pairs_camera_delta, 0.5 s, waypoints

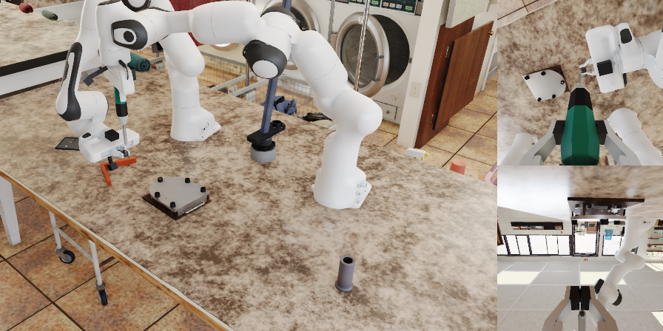R -422 -40 1641, 75 46 -47, 64 -38 67, 2. L -405 -223 1526, -2 86 50, -52 -44 73, 33. Camera 924, 2 -86 -51

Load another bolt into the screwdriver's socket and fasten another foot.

R: position x=+4 y=+4 z=-3 rotation rx=+0.0 ry=+0.1 rz=+0.1 grip=-2 | L: position x=+0 y=-1 z=+0 rotation rx=+0.3 ry=-0.1 rz=-0.4 grip=-33
